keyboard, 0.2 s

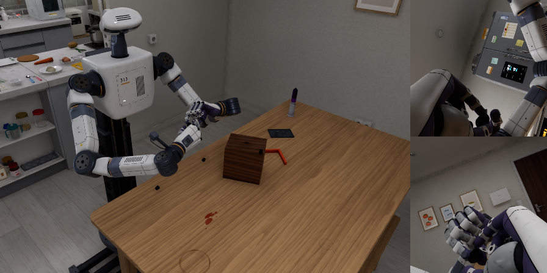R -48 647 1121, -2 17 99, 82 -57 12, 17, tips 15 24 124, 15 70 125, 6 44 74, -10 41 66, -21 39 59. L -45 647 1136, -48 37 -79, 71 69 -11, 5, tips 15 -32 124, 16 -60 126, 7 -44 70, -10 -41 62, -21 -39 56. Base. Camera 1065, 1 53 85, 100 -2 0

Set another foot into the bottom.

R> r1 s2 x1 L> d1 r1 w2 x5
